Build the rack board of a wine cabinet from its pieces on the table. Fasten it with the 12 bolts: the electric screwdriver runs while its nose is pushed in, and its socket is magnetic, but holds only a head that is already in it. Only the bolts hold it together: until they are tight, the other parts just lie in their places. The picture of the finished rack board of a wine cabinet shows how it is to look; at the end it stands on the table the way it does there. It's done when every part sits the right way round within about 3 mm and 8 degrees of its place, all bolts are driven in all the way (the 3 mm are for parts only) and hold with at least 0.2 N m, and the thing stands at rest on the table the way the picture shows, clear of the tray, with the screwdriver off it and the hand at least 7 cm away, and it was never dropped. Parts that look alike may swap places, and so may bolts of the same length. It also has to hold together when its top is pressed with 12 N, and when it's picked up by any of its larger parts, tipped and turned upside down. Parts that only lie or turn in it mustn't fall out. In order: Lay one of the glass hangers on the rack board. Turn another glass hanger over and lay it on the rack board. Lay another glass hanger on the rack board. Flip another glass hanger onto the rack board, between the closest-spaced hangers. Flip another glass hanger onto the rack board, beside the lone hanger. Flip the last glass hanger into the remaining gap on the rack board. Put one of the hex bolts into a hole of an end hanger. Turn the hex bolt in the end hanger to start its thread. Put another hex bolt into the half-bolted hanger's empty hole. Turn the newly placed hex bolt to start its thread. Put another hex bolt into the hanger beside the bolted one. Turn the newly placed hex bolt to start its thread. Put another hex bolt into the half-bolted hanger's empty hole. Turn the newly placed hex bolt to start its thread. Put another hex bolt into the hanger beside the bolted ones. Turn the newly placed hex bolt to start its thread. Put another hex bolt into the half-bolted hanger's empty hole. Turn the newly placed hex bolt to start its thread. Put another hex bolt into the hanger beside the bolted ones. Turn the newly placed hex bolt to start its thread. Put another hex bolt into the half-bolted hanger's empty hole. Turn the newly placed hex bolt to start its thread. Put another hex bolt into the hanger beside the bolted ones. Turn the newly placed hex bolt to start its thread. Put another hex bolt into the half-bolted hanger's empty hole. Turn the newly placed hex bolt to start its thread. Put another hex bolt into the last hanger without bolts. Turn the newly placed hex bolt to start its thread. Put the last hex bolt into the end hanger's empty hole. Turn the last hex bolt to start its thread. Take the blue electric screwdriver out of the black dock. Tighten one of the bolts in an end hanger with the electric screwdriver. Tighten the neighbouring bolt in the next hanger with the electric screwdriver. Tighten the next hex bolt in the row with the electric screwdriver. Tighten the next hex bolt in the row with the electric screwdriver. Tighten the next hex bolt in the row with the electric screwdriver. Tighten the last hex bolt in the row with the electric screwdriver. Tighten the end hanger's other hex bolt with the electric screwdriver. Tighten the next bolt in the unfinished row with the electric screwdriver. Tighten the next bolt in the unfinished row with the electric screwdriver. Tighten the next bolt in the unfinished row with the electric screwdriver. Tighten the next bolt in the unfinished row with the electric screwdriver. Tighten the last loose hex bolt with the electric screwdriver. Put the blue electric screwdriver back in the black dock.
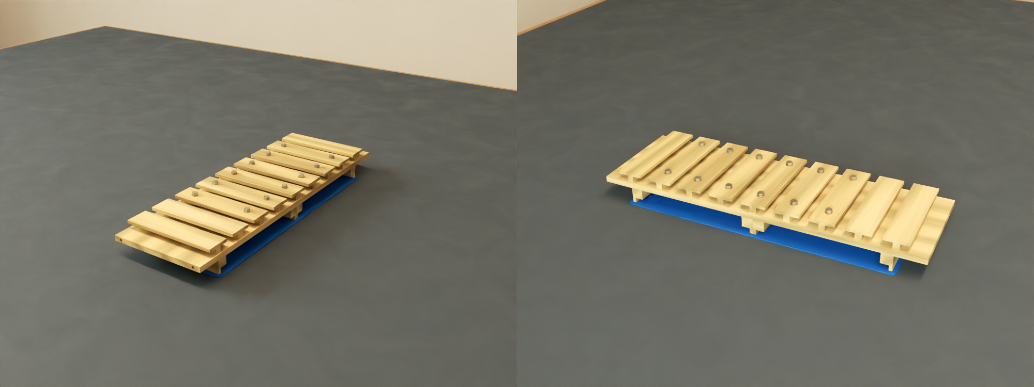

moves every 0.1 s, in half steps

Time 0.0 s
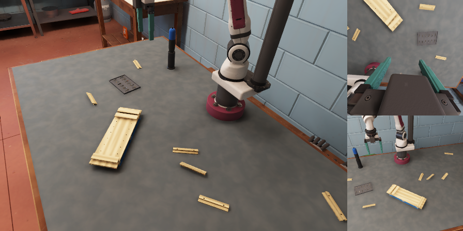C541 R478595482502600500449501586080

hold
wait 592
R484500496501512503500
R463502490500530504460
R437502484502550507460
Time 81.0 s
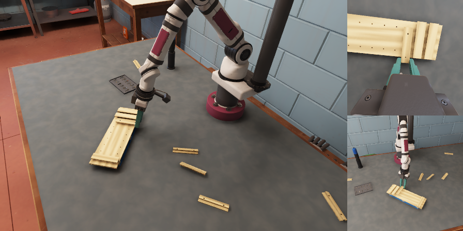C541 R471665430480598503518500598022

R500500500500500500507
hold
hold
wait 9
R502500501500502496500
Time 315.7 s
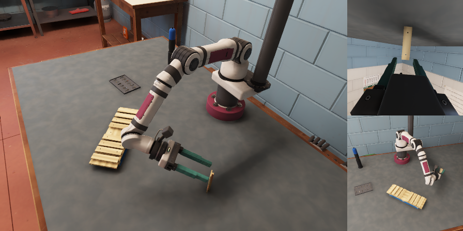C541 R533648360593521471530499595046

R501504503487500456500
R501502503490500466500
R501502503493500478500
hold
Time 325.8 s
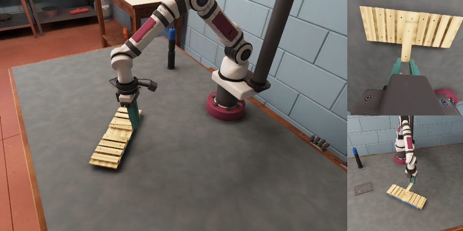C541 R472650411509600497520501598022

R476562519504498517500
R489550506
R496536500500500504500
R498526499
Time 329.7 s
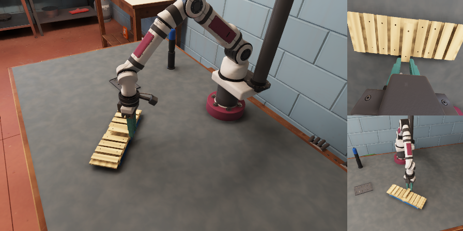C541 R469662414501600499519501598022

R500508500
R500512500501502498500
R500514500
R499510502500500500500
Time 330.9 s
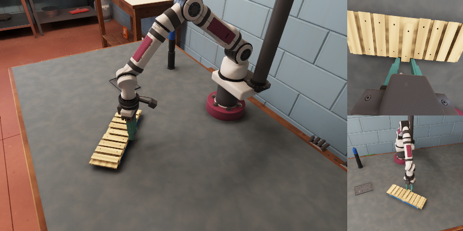C541 R468665414502600499519501598029

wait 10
R502500501
R506500500
R511498498
R514498497
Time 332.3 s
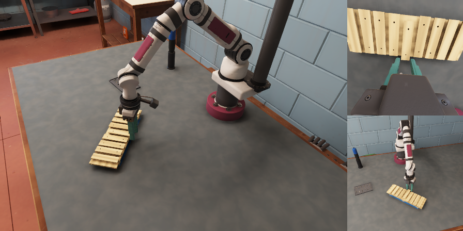C541 R470665414501600499519501598029

R511500498
R506500500
hold
hold
R500500500500500500483
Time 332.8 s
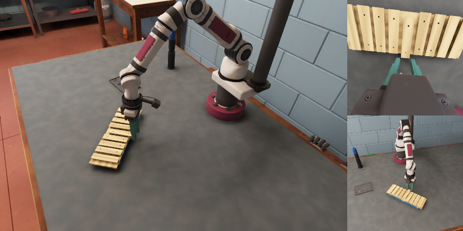C541 R471665414501600499519501598029

hold
hold
hold
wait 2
R498500499
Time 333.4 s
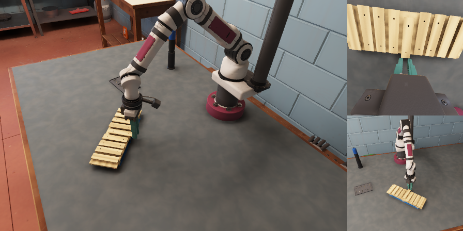C541 R471665414501600499519501598012

R493500502
R488500504
R488500504
R489500500
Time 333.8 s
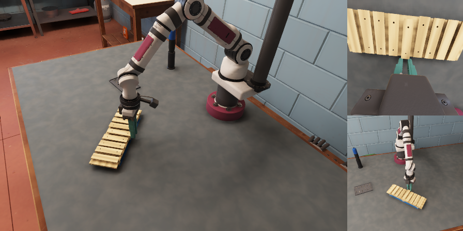C541 R469665414502600499519501598012

R494500500
R496500500
hold
R496500499
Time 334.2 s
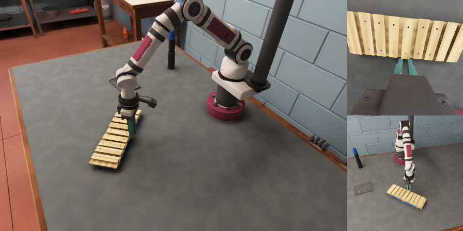C541 R468665414502600499519501598012

hold
R497500501
hold
hold
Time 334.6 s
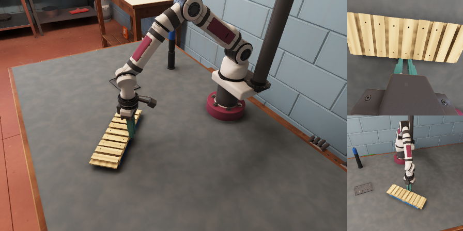C541 R468665414501600499519501598012

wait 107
R501498498
R504494500
R509490499
R510482497
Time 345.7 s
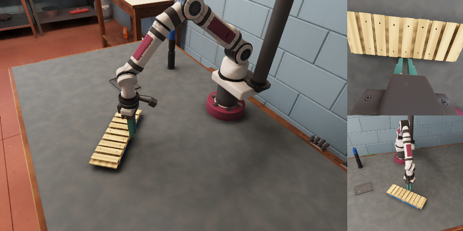C541 R469664414501600499519501598012

R504474500
R499464508500502500500
R492460527502504501500
R479464554501510503500
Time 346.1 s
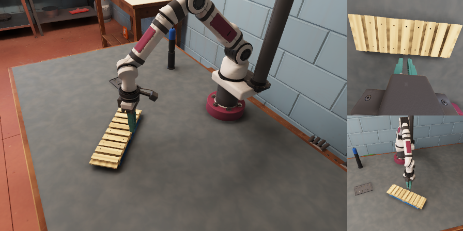C541 R469657416501600499521501598012

R470472578501514503538
R467478597503516503500
R466484605505516504500
R465490609505518504500
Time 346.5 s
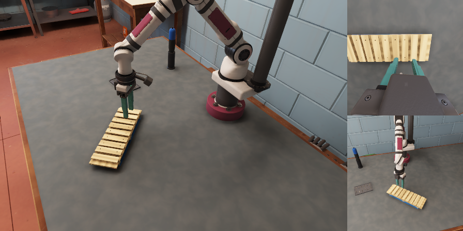C541 R462652434498600500531501595045

R462496610505518504500
R460498609505518504500
R461500612505518504500
R463500614504520506500
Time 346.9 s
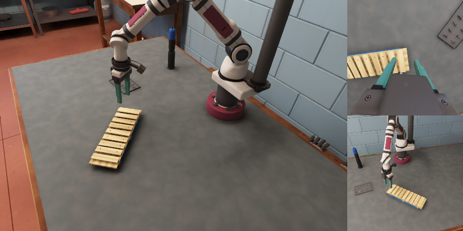C541 R455652456496600502543500590050

R463498614504520506500
R460496611505518504500
R460498609505518504500
R462498610506518507500
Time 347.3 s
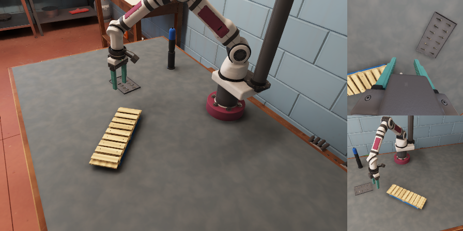C541 R447651479494600504554500584050

R462500610506518507500
R460504611505518504500
R460510611505520504500
R460516609504518506500
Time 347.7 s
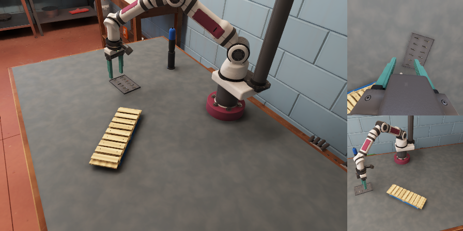C541 R439652501492599507565500576050

R460522609504518506500
R459528606504518506500
R464534593504516506500
R472542573504512506500
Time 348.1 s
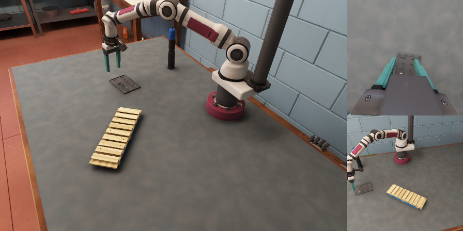C541 R432657522490599509573501568050

R481546549505508504500
R491546524
R497536507
hold
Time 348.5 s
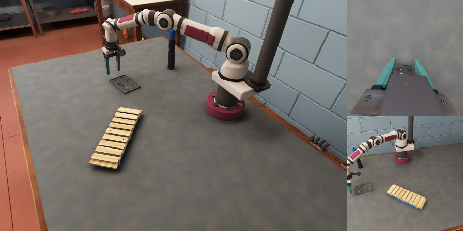C541 R430665528490599512576500565050

R498506499
hold
hold
hold
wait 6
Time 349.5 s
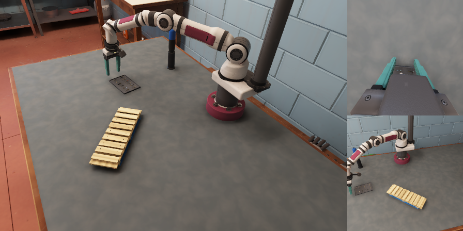C541 R430666528489599512576500565050

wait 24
R503506499
R507514498
R510520497
R510520495
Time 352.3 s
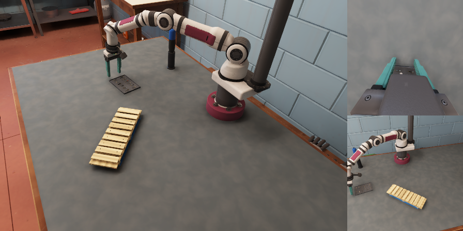C541 R431669528489599512576500565050

R508516495
R507512494
R507506494
R507502492
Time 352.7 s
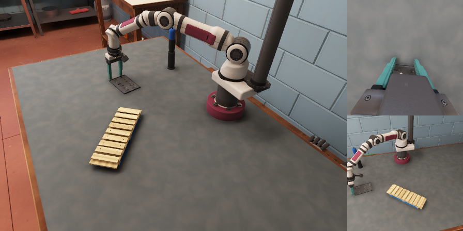C541 R432671527489599512576501565050

R507500492
R507500492
R511500489
R515500482
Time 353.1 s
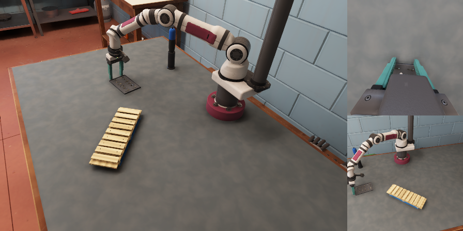C541 R433671525488599512576501565051

R517502479
R517502479
R513504482
hold
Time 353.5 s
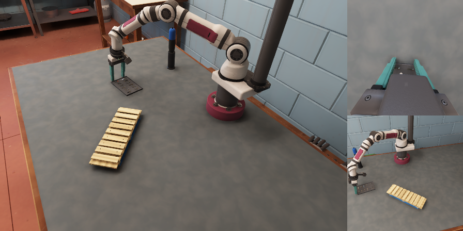C541 R436671522488599512576501565050

R507502492
R513502488
R515504484
R512506485
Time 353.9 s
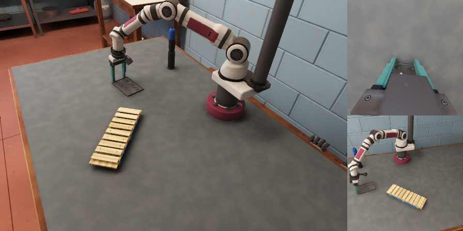C541 R437671521488598513576501565050

hold
R507504492
hold
hold
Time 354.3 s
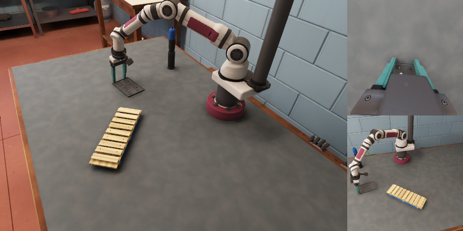C541 R438671519488599512576501565050

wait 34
R502502501
R499500504
R495492507
R495484507
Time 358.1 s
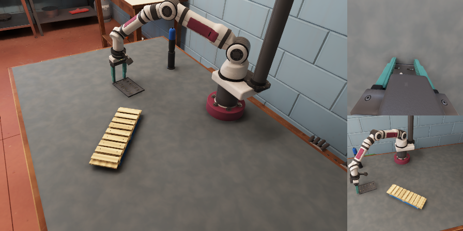C541 R438670520489599512576500565050

R496478505
R496476505
R497470503500502500500
R499458502499506502500
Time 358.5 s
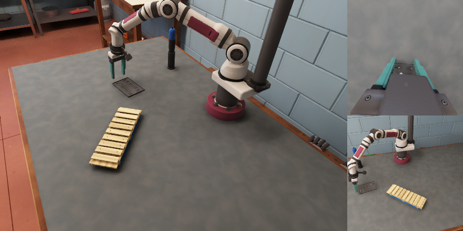C541 R437665521489599512576501565050

R505446498495520502500
R514440492491540501500
R524446483489566502460
R535464475486586503500
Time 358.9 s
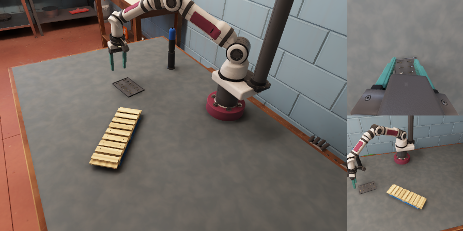C541 R440654520490599510591505542050

R545482468482602502500
R550494464481610499500
R551498462484610496500
R550502464487604495500
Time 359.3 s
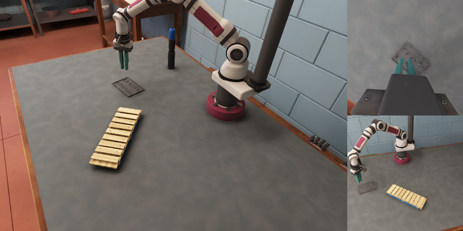C541 R450651512494600504595507469010

R544504470489590496500
R535506477491572496500
R523506485493548495500
R511504494
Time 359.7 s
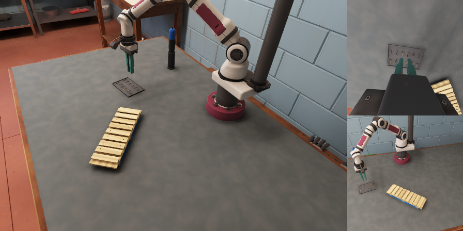C541 R457652507498600500567502426010

hold
R501500498500500500500
R500500500
hold
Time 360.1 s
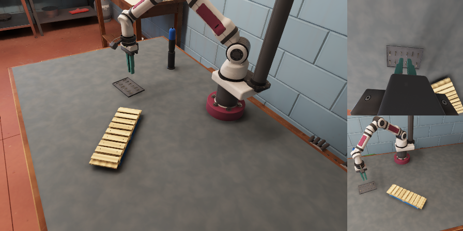C541 R457653507498600500565501424010

hold
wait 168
R504516489
R512538475500502500500
R516554465
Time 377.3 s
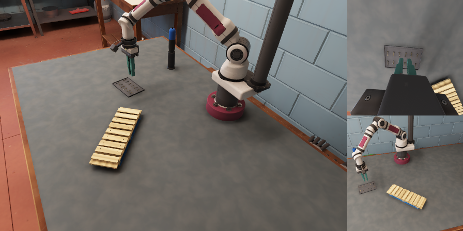C541 R458656504498600500565501424010

R514558463500502500500
R510546469500502500500
R505528487
R501516498
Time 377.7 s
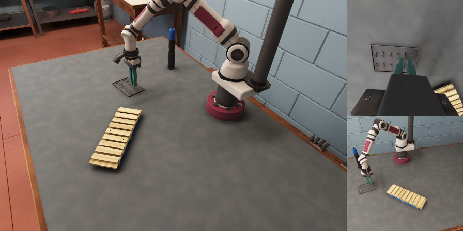C541 R460665499498600500564501423010

R500512500
R500508500
hold
hold
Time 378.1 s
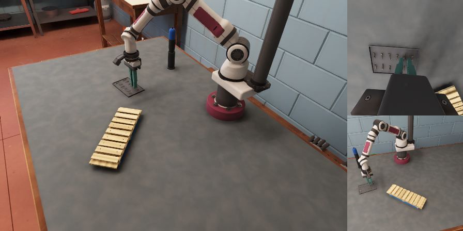C541 R460667499498600500564501423010

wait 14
R500502500
R500508500
R500512500
R500514500
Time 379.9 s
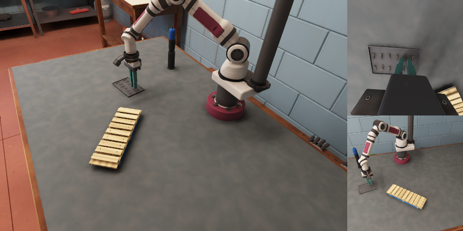C541 R460669499498600500564501423010

R500514500
R500512500
R500508500
R500506500
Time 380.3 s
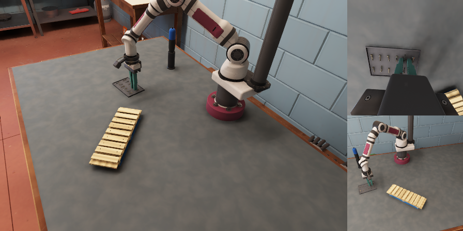C541 R460671499498600500564501423010

R500504500
hold
R500504500500500500490
hold
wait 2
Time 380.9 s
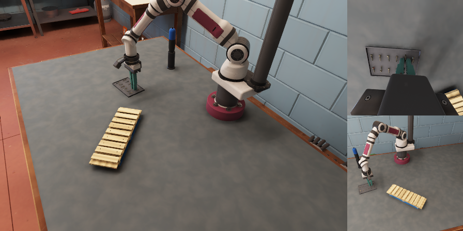C541 R460671499498600500564501423006

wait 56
R500500500
R500494500
R500478500
R500460500
R508450495502492494500
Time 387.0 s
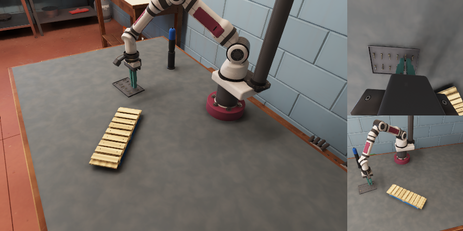C541 R460667499498600500564501423006

R521448484505476487500
R534452479508458479500
R544458474511442472500
R552466475513428466500
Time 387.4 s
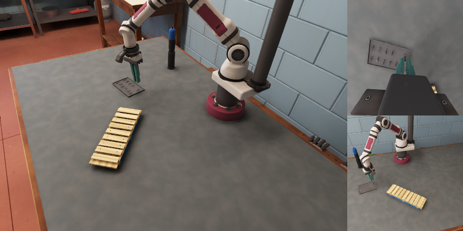C541 R466657495509599507582496443006

R555472480514420463500
R550480487516418459500
R541486492516416459500
R533490498516416459500
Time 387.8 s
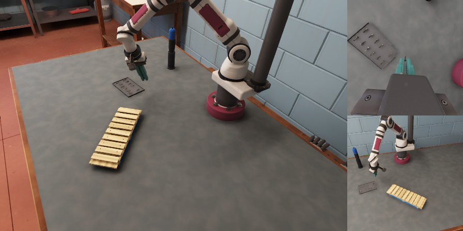C541 R476652493525593528597476494006

R525492501516416459500
R516496502515416456500
R507498503515418454500
R499500504517420455500
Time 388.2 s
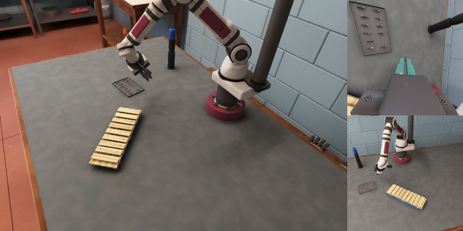C541 R480651493527580553573447543006

R491500501517420455500
R484500496518422453500
R477500493518422453500
R472500489520424454500
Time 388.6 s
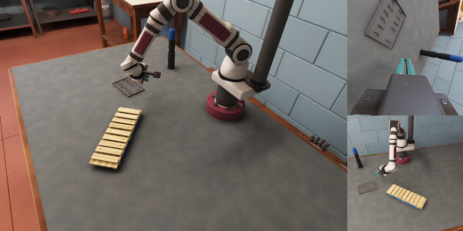C541 R476651493515565575520424562006

R466500483522426453500
R461500474527428452500
R456500468529428453500
R455498461531430454500
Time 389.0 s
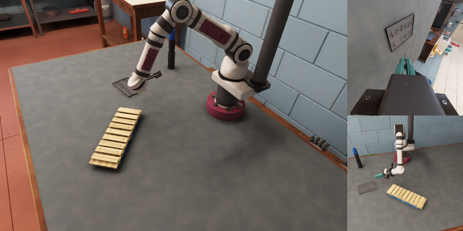C541 R468651488491549587463417543006

R456498453532432455500
R455498444535434458500
R456498436537434461500
R455500427540434462500
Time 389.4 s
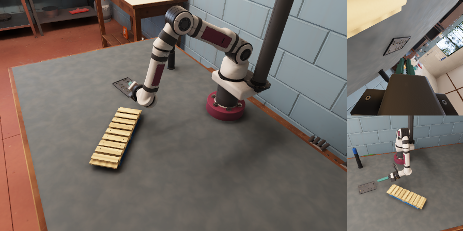C541 R459650476463534586429430497006

R456502419542436463500
R461502412545438466500
R468502404546438470500
R474504400544440474500
